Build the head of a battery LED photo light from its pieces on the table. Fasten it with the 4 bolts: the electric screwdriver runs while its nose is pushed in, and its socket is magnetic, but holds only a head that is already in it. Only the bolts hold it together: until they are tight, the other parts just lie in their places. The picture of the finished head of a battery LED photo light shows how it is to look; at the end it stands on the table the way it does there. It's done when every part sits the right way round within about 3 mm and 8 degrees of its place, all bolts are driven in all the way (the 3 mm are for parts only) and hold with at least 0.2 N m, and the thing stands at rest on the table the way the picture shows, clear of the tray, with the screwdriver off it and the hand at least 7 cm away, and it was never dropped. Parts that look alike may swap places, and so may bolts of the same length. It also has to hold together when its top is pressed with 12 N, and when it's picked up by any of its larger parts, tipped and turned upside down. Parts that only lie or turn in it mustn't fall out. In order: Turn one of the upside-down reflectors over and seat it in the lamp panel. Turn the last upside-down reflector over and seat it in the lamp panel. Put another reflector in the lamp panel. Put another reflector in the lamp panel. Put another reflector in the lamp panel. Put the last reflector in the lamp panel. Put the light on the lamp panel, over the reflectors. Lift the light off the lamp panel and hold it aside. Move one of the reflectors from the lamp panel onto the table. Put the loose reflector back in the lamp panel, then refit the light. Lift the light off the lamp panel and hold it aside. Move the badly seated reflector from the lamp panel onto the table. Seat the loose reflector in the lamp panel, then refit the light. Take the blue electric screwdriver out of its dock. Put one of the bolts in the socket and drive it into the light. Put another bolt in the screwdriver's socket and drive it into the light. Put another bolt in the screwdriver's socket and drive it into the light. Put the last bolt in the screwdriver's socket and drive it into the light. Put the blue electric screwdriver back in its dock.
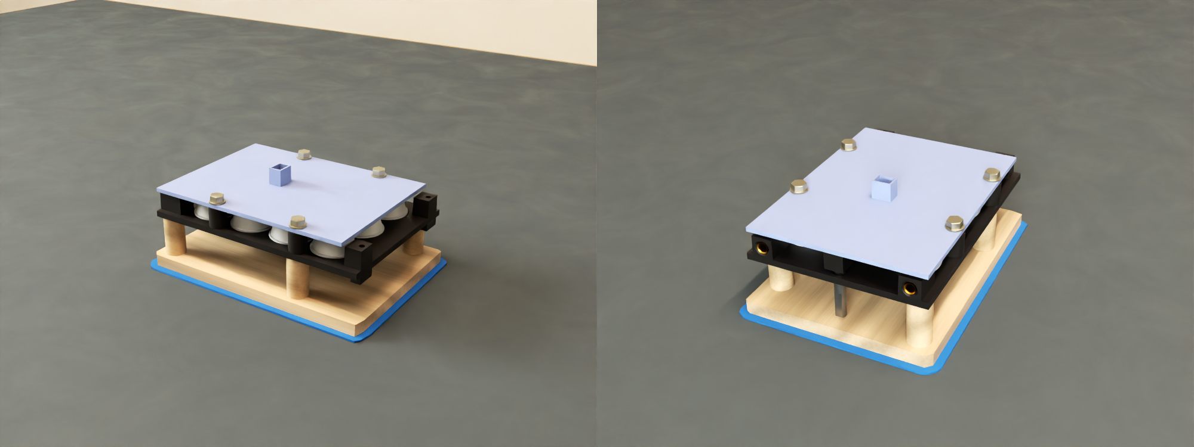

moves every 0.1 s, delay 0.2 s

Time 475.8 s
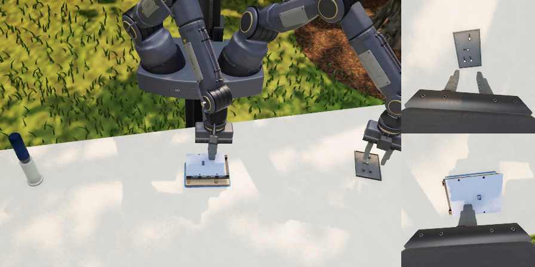C544 R506717448497600496400497499000e481597490 L630711439500600500590500456040e586603482

R493491489503500498500
R490496480503500497500
R487497473503500496500
R487499476503500497500
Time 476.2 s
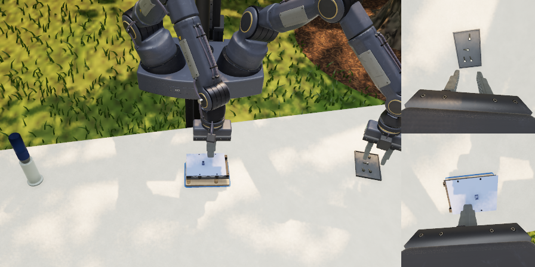C544 R505713446499600499400499499000e477595489 L630711440500600500590500456040e586603482

R490502484502500498500
R496506492501500499500
R498509497
R499508500
